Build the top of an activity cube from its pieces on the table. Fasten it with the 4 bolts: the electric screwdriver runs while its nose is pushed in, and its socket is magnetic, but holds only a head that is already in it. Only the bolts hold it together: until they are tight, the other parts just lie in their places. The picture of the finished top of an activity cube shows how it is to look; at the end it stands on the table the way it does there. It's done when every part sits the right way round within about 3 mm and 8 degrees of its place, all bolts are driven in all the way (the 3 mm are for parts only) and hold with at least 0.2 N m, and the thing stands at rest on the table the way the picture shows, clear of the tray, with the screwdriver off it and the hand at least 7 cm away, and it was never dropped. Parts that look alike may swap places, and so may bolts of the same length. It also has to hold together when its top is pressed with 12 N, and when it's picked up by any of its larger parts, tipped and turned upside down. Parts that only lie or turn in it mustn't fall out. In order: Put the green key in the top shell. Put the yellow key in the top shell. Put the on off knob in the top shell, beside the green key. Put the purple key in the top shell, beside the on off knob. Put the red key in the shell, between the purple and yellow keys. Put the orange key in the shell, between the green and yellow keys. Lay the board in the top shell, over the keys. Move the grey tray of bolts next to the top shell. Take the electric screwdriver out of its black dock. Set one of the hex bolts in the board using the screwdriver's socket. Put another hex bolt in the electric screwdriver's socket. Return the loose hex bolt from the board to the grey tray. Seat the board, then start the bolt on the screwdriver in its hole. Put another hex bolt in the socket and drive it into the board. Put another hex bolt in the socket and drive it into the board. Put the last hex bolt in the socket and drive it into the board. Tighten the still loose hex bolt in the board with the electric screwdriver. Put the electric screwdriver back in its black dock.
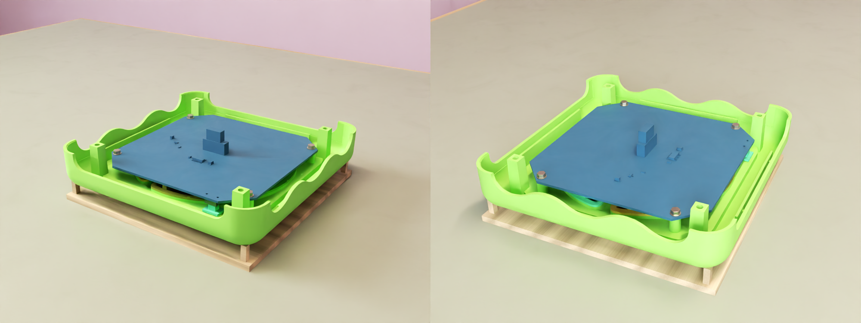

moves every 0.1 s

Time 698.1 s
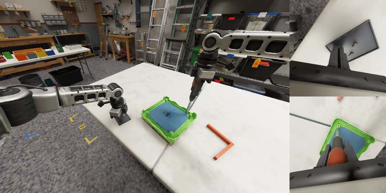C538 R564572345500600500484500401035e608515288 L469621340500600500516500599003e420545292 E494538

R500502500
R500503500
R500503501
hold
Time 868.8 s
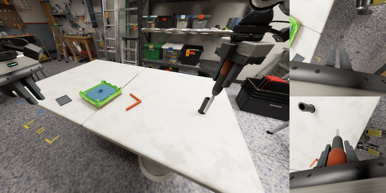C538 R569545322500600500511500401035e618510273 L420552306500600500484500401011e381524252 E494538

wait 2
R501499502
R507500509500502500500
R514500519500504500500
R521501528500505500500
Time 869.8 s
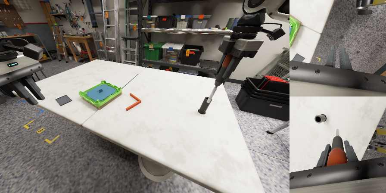C538 R584547342500600500498500400035e614511280 L420552306500600500484500401011e381524252 E494538

R529500539501507500500e481495519
R528500537501507500500
R525501533501506499500
R516506523501504499500
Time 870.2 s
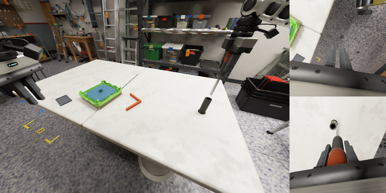C538 R596548358500600500487500401035e604510289 L420552306500600500484500401011e381524252 E494538

R508509513
R504506505500501500500
R501501501500501500500
hold
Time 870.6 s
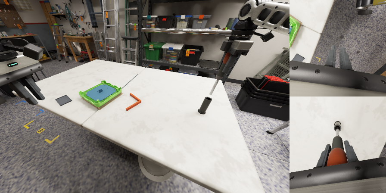C538 R599550362500600500485500401035e602512291 L420552306500600500484500401011e381524252 E494538

hold
hold
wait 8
R500502500
R499510500
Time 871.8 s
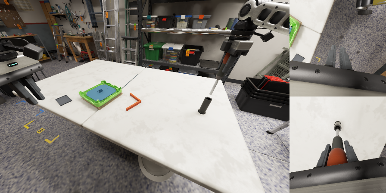C538 R599551362500600500485500401035e602512291 L420552306500600500484500401011e381524252 E494538

R500519500
R500526500
R500531500
R500534499e508511497
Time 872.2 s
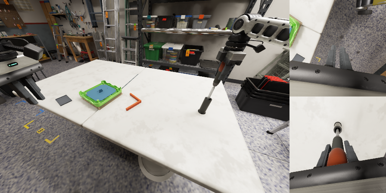C538 R598562362500600500485500401035e606517291 L420552306500600500484500401011e381524252 E494538

R500534499
R500534499
R500533500
R500527500
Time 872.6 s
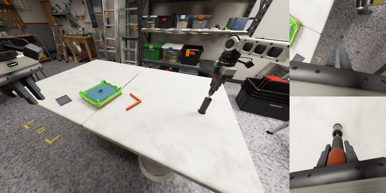C538 R599578362500600500485500401035e608522290 L420552306500600500484500401011e380524252 E494538

R499520500
R500514500
R500510500
hold
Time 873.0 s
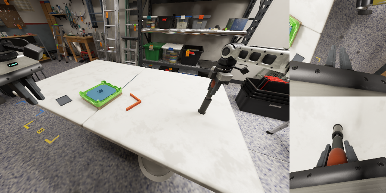C538 R598583362500600501485501401035e609525291 L420552306500600500484500401011e381524252 E494538

hold
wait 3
R500510500
R500511500499500500525
hold
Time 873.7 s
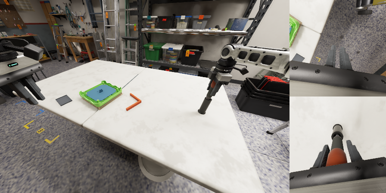C538 R598584362500600501485501401059e609525291 L420553306500600500484500401011e381524252 E494538

hold
hold
R501506499
R501497500
R501485500e499490499
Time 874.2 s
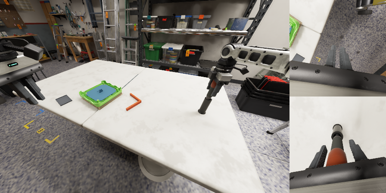C538 R598583362500600500485500401060e608525291 L420552306500600500484500401011e381524252 E494538

R501469500
R501460500
R500460500
R500463500
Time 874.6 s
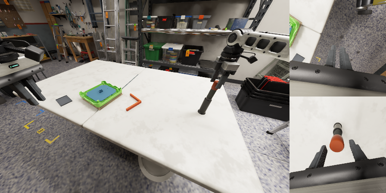C538 R599569362500600500485500401060e607519290 L420553306500600500484500401011e380525251 E494538

R500470500
R500478500
R500489500
R500497500
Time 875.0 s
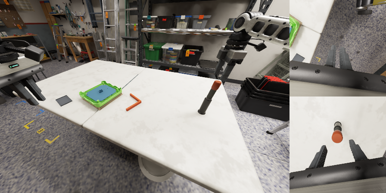C538 R599559362500600500485500401060e605516291 L420553306500600500484500401011e381525251 E494538

hold
hold
hold
hold
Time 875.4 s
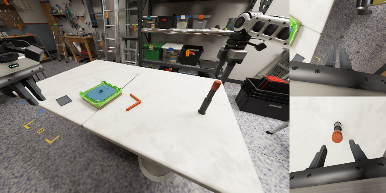C538 R599559362500600500485500401060e605516291 L420553306500600500484500401011e380525251 E494538

hold
hold
hold
hold
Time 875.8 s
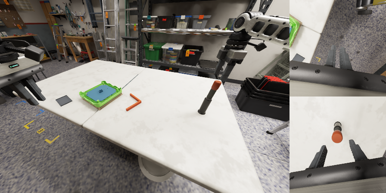C538 R599559362500600500485500401060e605516291 L420553306500600500484500401011e380525251 E494538

done
